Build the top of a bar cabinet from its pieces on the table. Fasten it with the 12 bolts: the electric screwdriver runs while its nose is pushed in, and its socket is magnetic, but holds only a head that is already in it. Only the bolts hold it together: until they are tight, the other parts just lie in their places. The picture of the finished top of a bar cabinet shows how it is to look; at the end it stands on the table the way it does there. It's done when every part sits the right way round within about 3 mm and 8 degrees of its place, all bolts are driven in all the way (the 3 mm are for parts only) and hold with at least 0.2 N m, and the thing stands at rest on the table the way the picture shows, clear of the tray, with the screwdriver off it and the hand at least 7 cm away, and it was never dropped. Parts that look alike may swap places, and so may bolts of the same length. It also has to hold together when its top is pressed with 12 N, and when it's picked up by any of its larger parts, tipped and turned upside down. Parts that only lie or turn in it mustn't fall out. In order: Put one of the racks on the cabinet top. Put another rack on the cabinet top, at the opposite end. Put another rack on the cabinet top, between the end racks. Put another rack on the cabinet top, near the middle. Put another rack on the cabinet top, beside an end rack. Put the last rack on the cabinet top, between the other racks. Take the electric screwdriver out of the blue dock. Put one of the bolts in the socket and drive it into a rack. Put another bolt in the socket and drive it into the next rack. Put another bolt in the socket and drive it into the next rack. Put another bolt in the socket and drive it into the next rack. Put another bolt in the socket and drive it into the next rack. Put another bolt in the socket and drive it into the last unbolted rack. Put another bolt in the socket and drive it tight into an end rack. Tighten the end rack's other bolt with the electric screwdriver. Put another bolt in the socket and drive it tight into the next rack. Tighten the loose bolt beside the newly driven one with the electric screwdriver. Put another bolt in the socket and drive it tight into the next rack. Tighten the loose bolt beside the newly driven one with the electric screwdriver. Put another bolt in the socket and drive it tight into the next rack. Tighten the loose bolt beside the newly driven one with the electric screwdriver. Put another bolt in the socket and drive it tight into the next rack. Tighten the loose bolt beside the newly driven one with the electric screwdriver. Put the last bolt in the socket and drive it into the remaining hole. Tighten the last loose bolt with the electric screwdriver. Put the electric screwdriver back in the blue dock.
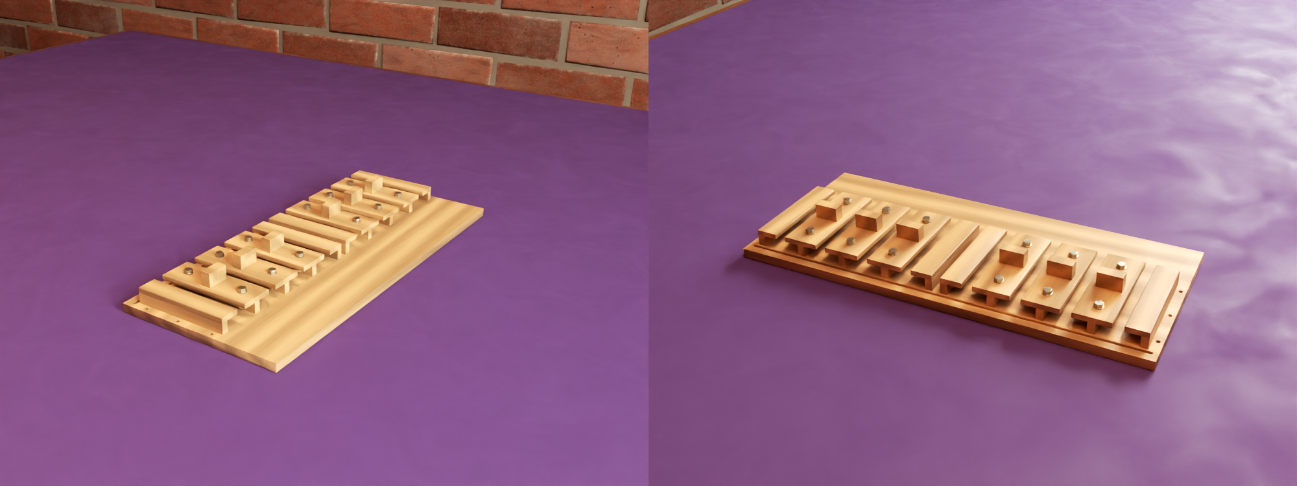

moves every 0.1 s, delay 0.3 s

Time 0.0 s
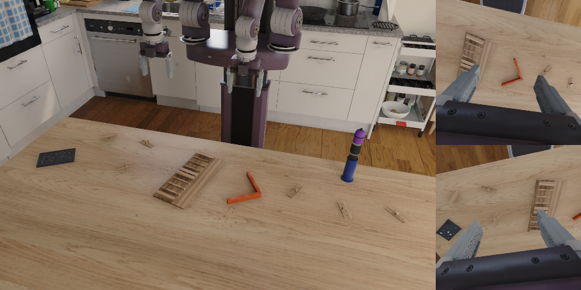C536 R443631550500600500596500472094e462517585 L524637524500600500596500472094e546521555

R501499501 L501499501
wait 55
B501505493
B504517478
B507531460
B510541447
B511545441
B510544443
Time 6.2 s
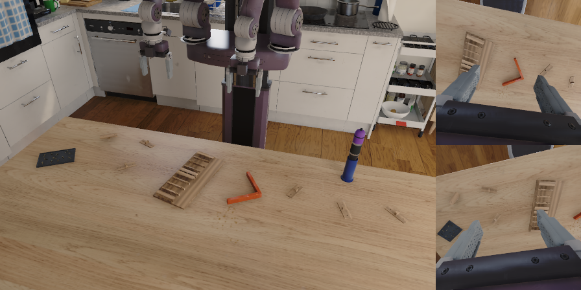C536 R443632552500600500595499468094e467517585 L523637522500600500595499467094e548521550

B508536454
B505522471
hold
hold
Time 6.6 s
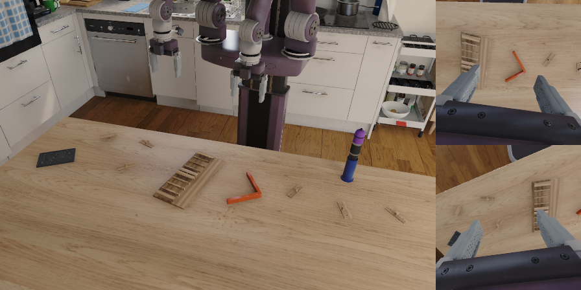C536 R453631555499600500588500453094e478517586 L527637513500600500588500453094e554521538

hold
hold
hold
hold
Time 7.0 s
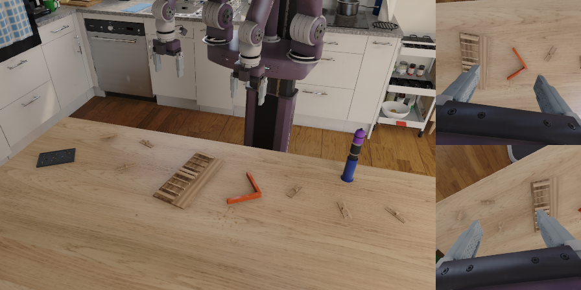C536 R452632556500600500586500450094e480517586 L525637512500600500586500449094e554521537

hold
hold
hold
hold
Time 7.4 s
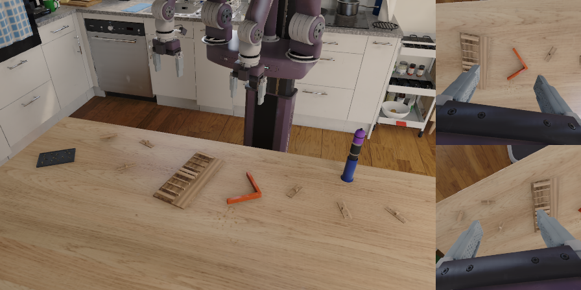C536 R453631556500600500587500450094e480517585 L526637511500600500586500450094e554521536

hold
R502500500 L501501500
R501505500e500505500 L501505500e500505500
R501511501e500512500 L501511501e501512500
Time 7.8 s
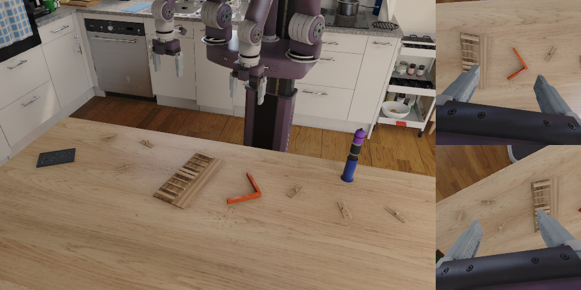C536 R453631556500600500587500450094e480517585 L525637512500600500586500450094e554521536

R500517501e501518501 L501517501e501518501
R501521501e501523501 L501521501e501522501
R501526501e501527501 L501526501e501527501
R501530501e501531501 L501530501e501531501
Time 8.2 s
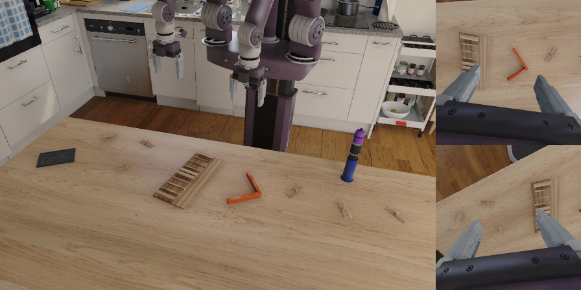C536 R453635556500600500587500450094e480521585 L525641512500600500586500450094e554526536

R501532501e500534500 L501532501e501534500
R501534501e501535501 L501534501e501535500
R501535500e501536501 L501535500e501536500
R501535500e501536501 L501535500e501536500
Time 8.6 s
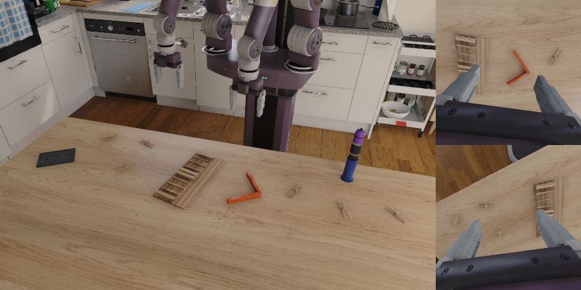C536 R453647556500600500587500450094e480534585 L525653512500600500586500450094e554539536

R501533501e501534501 L501533501e501534501
R501530501e501531501 L501530501e501531501
R501527501e501528501 L501527501e500528500
R501522500e500523500 L500523500e500524500
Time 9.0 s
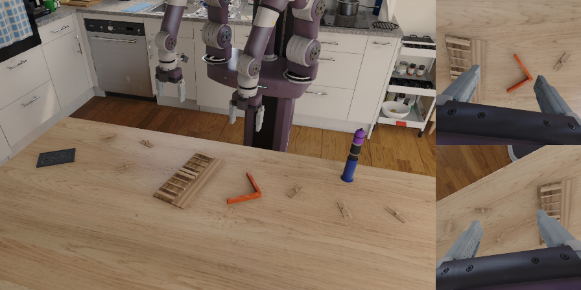C536 R453662556500600500587500450094e480550585 L525668512500600500586500450094e554554536

R501517500e500518500 L500518500e500519500
R501512501 L501512501
R500506501
L501501501
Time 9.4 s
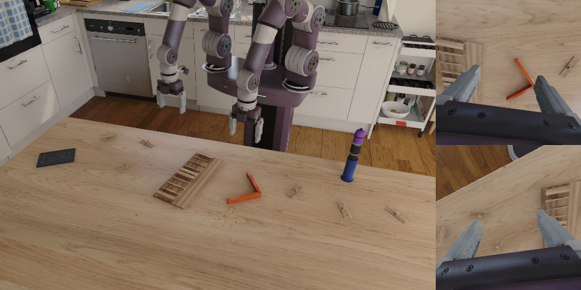C536 R453673556500600500587500450094e480560585 L525679512500600500586500450094e554564536

hold
hold
hold
hold
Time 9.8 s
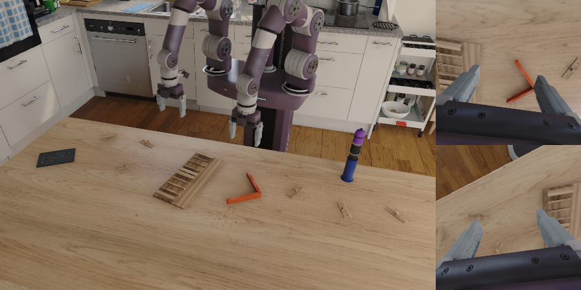C536 R453676556500600500587500450094e479561585 L525682512500600500586500450094e554565536

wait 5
R500500501500500500460 L502500499500500500460
R495504501500501500460 L507501495500501500460
R488510501500502500460 L514502490500502500460
R478518500500503500470 L524503482500503500470
R470525500500504501500 L533504475500504500500
R465529501500504501500 L540506471499505500500
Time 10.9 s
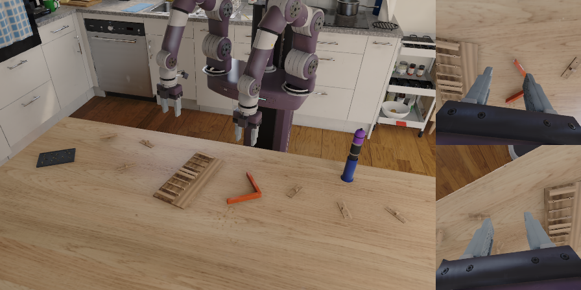C536 R450678556500600500586500449043e477562584 L528682510500600500586500448043e555565535

R462530502500505501500 L543507470499505500500
R461530503500505501500 L544506470499505499500
R462530503500504501500 L543505469499505499500
R466527503499503501500 L543505468499505499500
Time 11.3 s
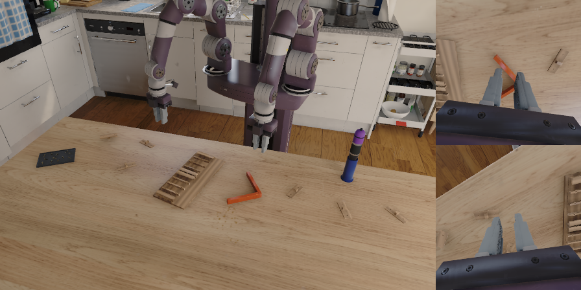C536 R436690556501600500583500444024e463572578 L544685498499600501582501443024e562567527

R472522503499502502500 L543505467499505499500
R481516502500501502500 L543505467499505499500
R489510501 L543506467499506499500
R495504501 L544507468499506499500
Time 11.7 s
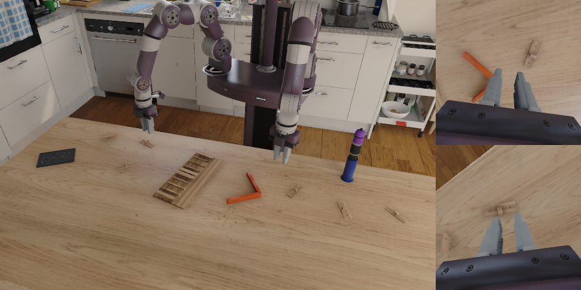C536 R421701557501600500580499440024e451584577 L561687485499600501578501437024e571570519

R498501501 L545507470499505499500
L547507477499505499500
L550507482499505498500
L552506485499505498500
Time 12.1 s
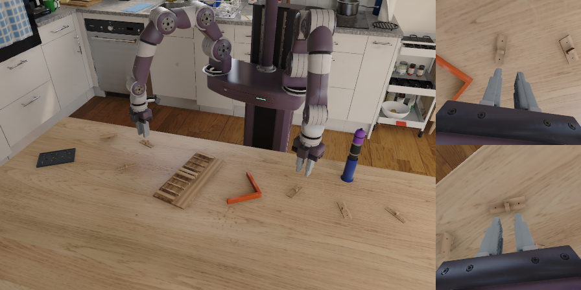C536 R418704558500600500580500440024e449587576 L579690471499600501572501431024e580575510

L552505487499505499500
L553505488499506499500
L554505490500506499500
L554505490500505499500
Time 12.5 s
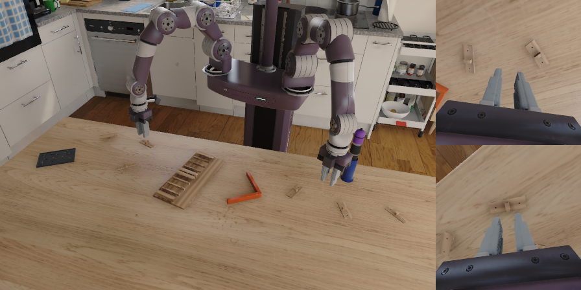C536 R418704558499600500580500440024e449587576 L600693465499600500567501426024e592580505

L553505489499505499500
L552506488499505499500
L551506488499505499500
L551506488499505499500
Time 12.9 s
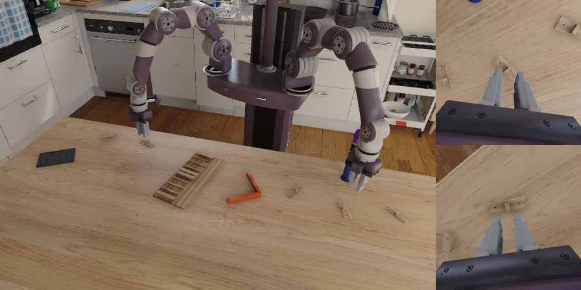C536 R418704557499600500580500440024e449587576 L622695460499600500561501421024e605586503

L549507489500505499500
L543511490500504499500
L534514491
L522512493499501499500
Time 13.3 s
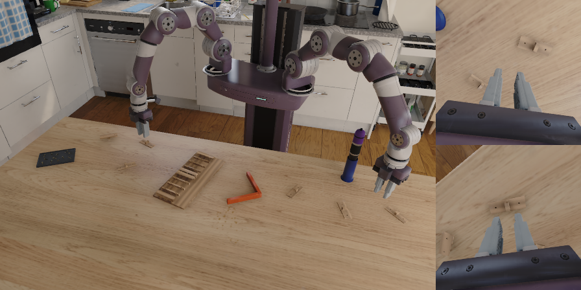C536 R418704557499600500580500440024e449587576 L643698455499600501555501416024e617596500

L512509495
hold
hold
L500499501499500499500
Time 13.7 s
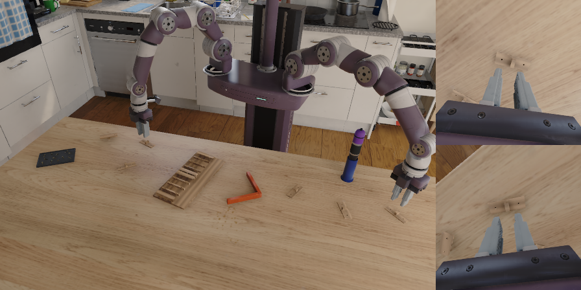C536 R418704557499600500580501440024e449587576 L653704452499600501553501415024e622606498

hold
hold
hold
hold
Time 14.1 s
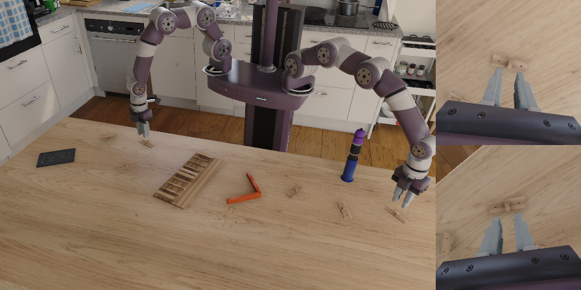C536 R418704557499600500580501440024e449587576 L654704451500600500553500415024e622606498

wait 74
R500501501 L500501501
R501505503 L501505501500501500500
R502511504 L502511501500502500500
R503518505500499500500 L502518501500503500500
R503521505 L502520501500503500500
R502519504 L500519501500502500500
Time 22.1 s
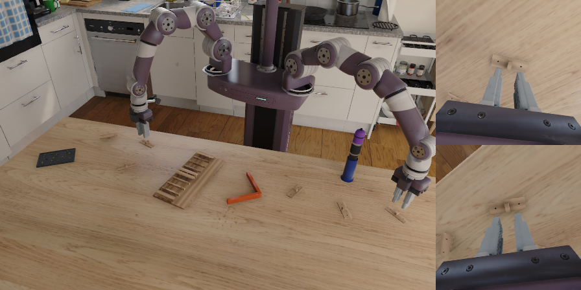C536 R419706558499600500580501440024e448589576 L654706451500600500552500415024e623609498

R501515503 L500514501
R500510502 L500510501
R500505501 L500505501
hold
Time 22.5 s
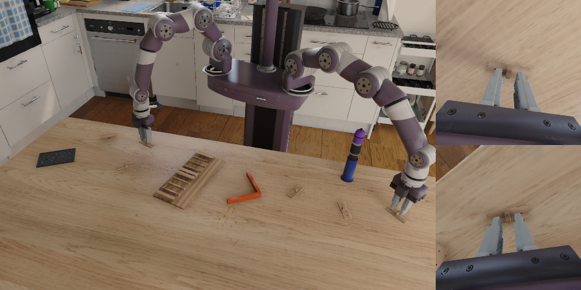C536 R420714559500600500580501440024e446595575 L654715451499600501549501413024e624616497

R500500501 L500499501
R500500502500500500476 L500499501500500500476
hold
hold
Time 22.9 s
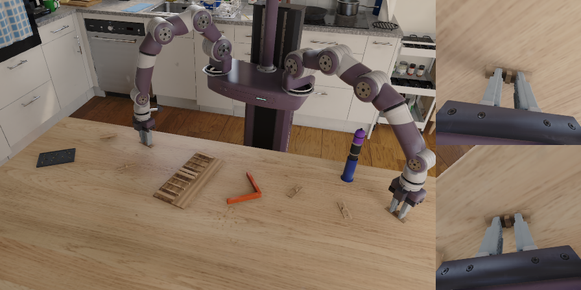C536 R420716559499600500580501440024e445596575 L655717451500600500549501413024e624617497

hold
hold
hold
hold
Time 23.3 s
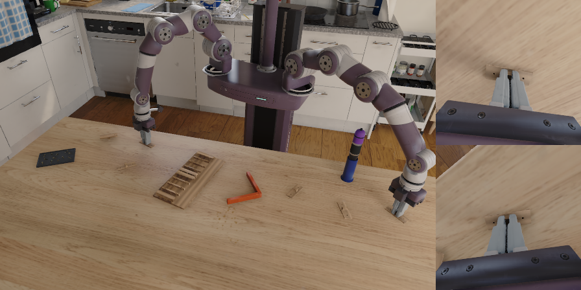C536 R420716560499600500580501440007e445596575 L655717451500600500549501413007e624617497

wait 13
R500497501 L500495501
R500491501 L500489501
R501483501499497500500 L498482503
R504475499500493500500 L493474505
R510475497500485499500 L483471508
R516481492501473498500 L470474511500501500500
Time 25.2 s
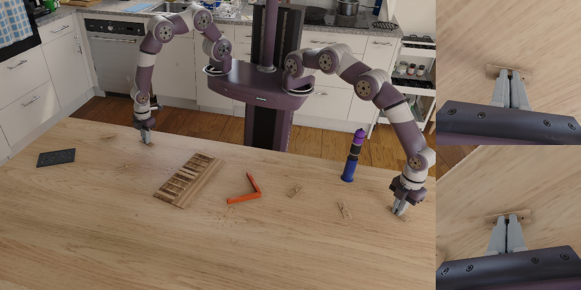C536 R420713559499600500581501442007e447593576 L654713451500600500549500413007e624614497

R522489488501463498500 L458478514
R526494485500457498500 L451481516
R529497485500454497500 L449484517
R530498485500452497500 L448485516
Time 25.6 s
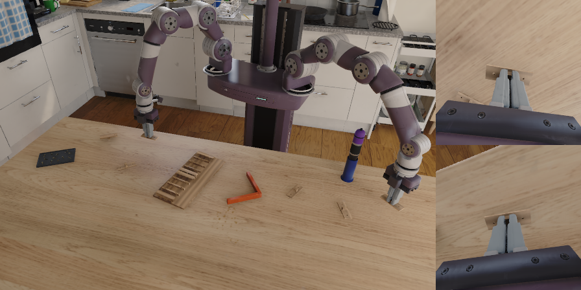C536 R426705556500600501597500474007e452586574 L643703455501600499548499413007e617598500

R531498485500452497500 L448486515
R531498485500452497500 L447487515
R531498485500453497500 L447490516
R531497486500453496500 L447493517
